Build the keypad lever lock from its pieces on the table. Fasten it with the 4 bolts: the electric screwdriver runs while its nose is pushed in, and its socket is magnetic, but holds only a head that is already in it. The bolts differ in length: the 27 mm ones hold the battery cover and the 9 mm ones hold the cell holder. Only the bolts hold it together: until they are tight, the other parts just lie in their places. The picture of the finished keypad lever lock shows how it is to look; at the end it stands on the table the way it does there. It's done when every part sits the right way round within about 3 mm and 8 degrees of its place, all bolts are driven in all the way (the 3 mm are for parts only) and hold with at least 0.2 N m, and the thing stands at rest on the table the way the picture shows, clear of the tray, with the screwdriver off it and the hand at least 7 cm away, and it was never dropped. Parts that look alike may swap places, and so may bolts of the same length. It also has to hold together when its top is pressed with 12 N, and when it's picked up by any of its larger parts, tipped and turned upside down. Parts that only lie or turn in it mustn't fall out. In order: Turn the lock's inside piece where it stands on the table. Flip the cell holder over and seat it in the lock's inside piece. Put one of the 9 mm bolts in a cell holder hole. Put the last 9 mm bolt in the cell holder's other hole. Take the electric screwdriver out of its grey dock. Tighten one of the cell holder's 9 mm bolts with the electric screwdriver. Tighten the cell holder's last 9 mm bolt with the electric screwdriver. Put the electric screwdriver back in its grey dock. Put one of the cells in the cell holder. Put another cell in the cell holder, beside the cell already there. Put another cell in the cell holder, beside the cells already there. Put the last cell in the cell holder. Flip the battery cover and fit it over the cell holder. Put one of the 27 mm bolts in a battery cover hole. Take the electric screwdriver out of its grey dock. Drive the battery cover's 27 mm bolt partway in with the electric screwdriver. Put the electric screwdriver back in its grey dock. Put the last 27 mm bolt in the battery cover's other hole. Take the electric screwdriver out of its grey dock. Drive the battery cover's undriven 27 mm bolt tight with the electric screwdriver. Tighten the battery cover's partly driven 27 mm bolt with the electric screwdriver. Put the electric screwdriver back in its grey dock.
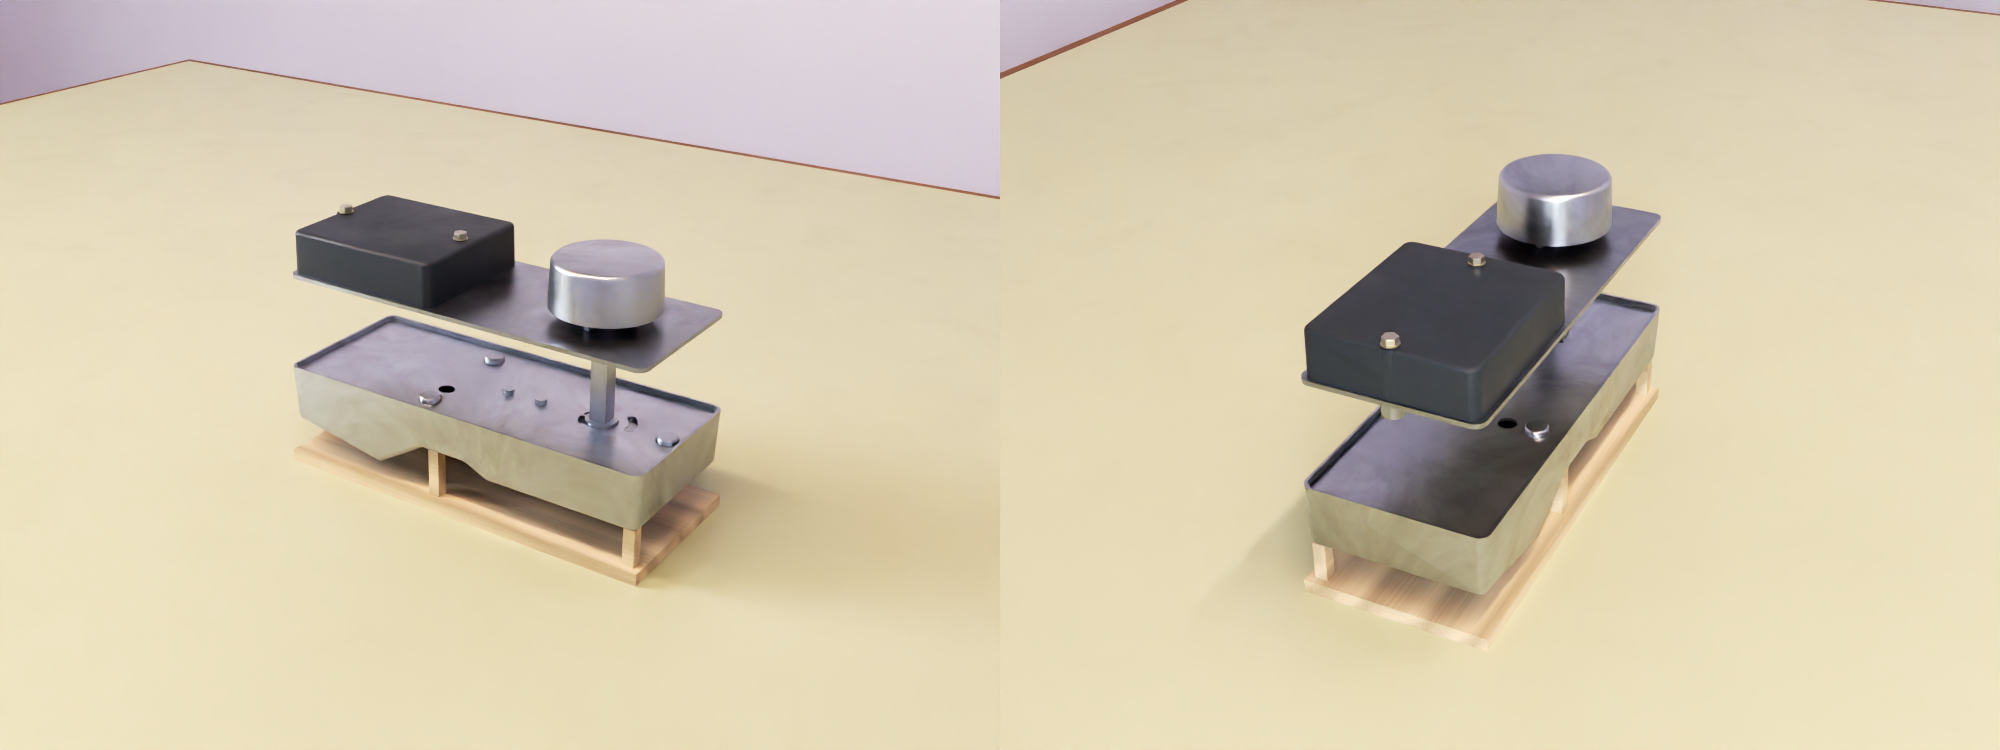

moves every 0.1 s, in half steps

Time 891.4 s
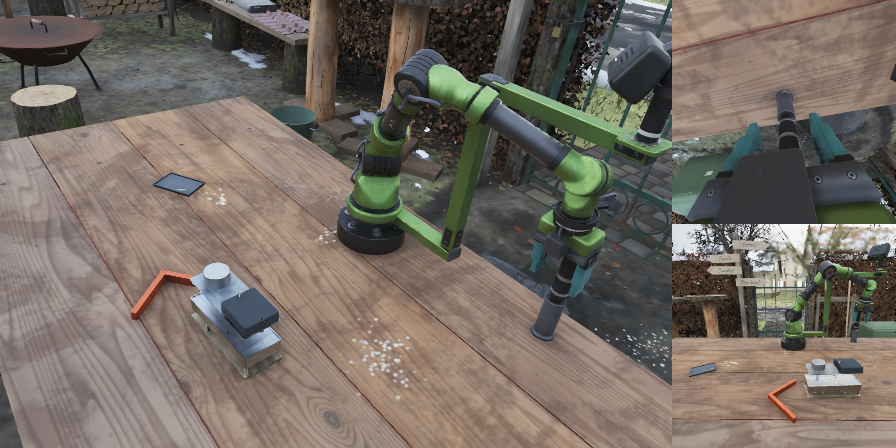C534 R612648434513599510440500580070e543572471

Re479516477
R502500501499500502503e486516479
R513502511495500505500e505512486
R521502515494500508500
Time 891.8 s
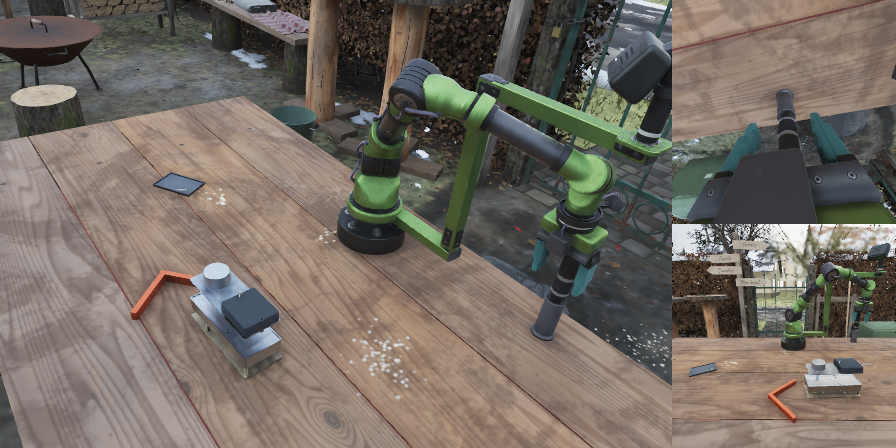C534 R614649436510599508440500580073e540575466

R516500512495500505495e507512488
R505500503499500502500e489522476
Re484526471
R500500500e484526473
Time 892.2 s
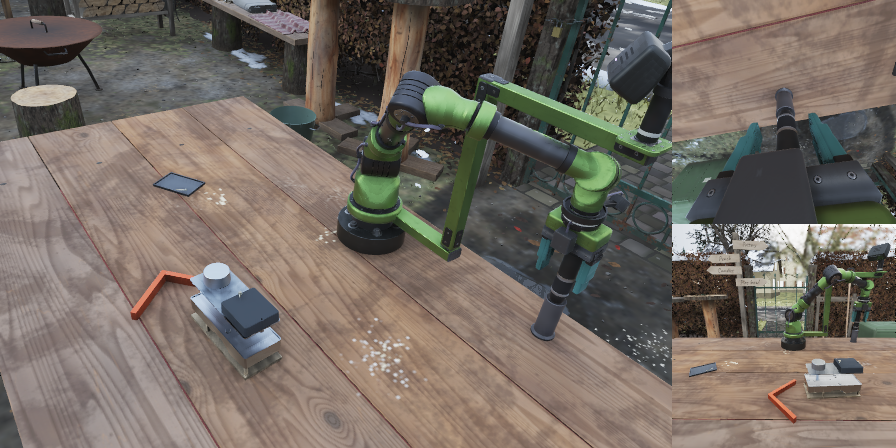C534 R615649437508599507440499580068e540579462

R508500506497500503500
R516500514494500508500e521508494
R516500512494500508500e518512489
R507502504497500503503e503518482
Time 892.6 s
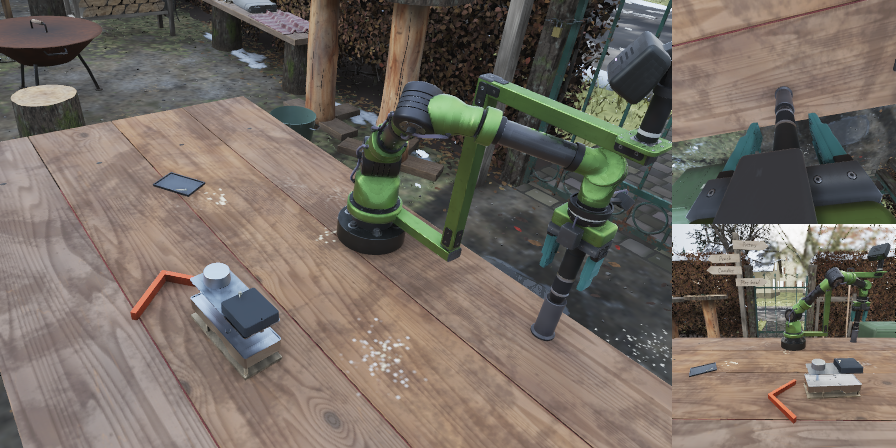C534 R618649439504600503440500580068e542582460

R502502501500500500496e495522481
R505500505499500502500e505516486
R513500509496500507500
R513500511495500505500e518502499
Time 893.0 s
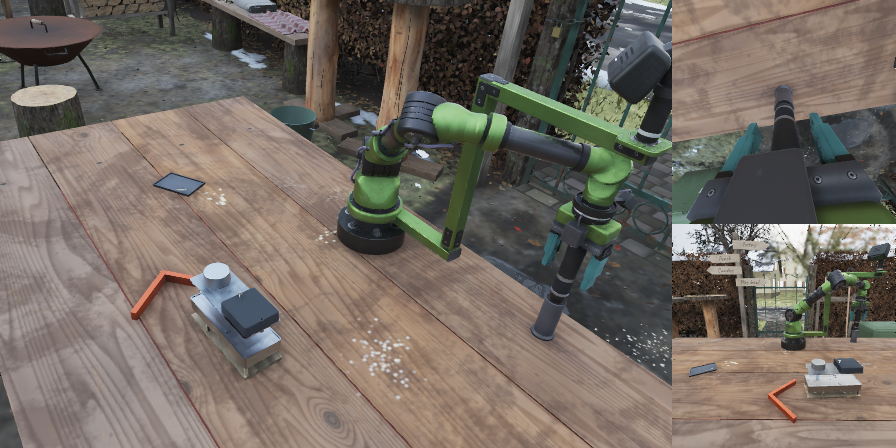C534 R619649440501600501440499580066e543585457

R505500505497500503500
hold
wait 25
R500502500500500500482
R500506500
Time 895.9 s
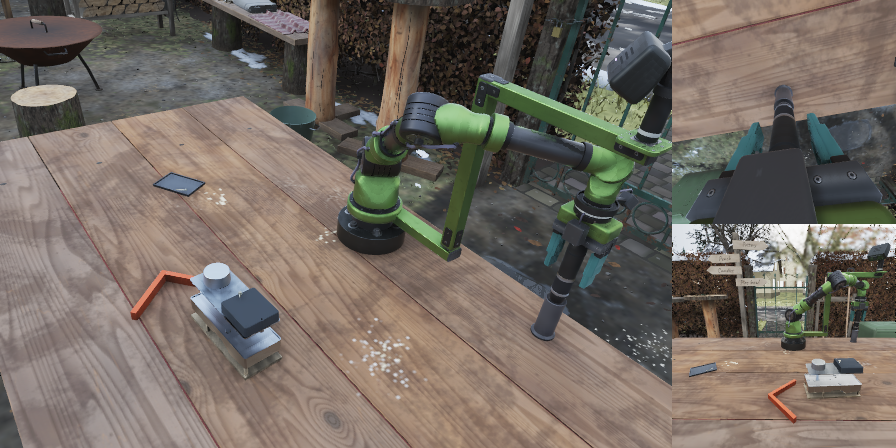C534 R620649440500600500440500580064e544585457

R500508500
hold
hold
R502500499
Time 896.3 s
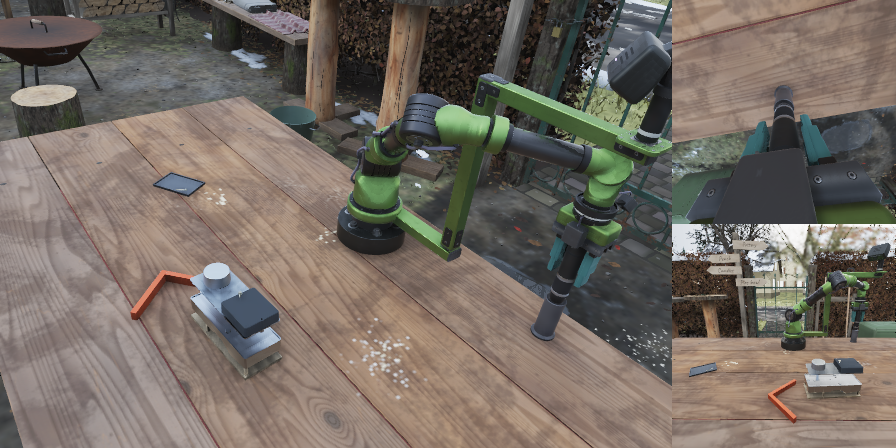C534 R620650440500600500440500580046e544585457

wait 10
R500500500500500500460
R500500500500500500460
R500500500500500500460
hold
R500500500500500500460
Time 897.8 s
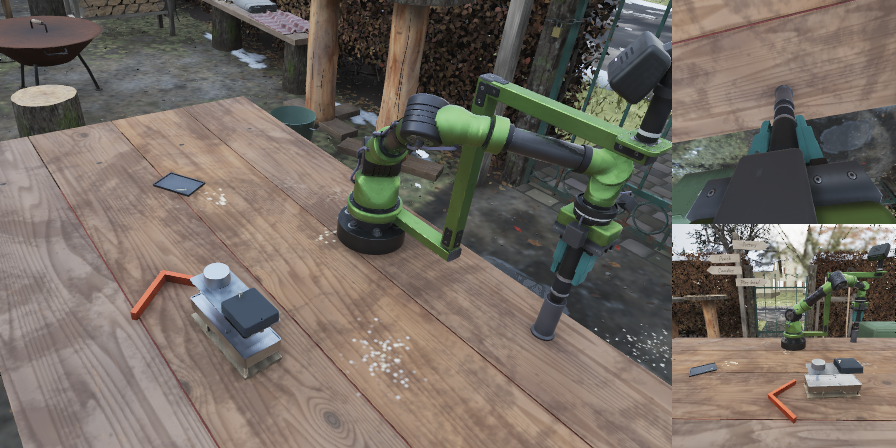C534 R620650440500600501440499580033e544585457

hold
hold
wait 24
Re496508493
Re492530477
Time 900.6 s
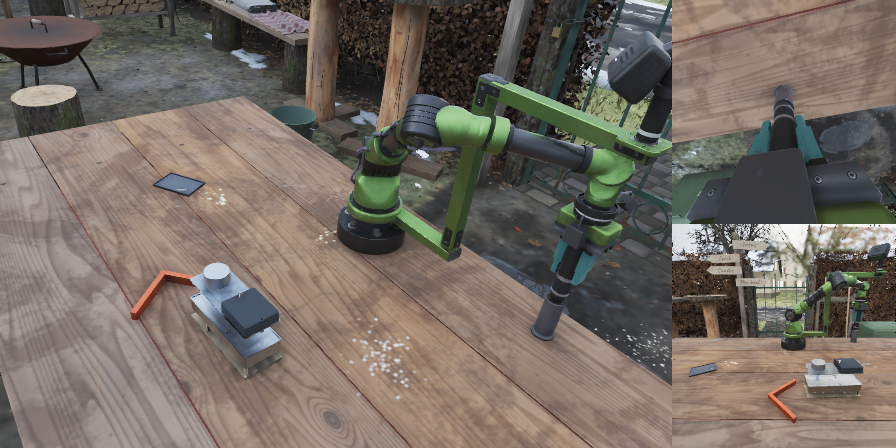C534 R620650440500600501440499580033e544586456

Re488548464
Re489558461
Re494560464
Re497562468
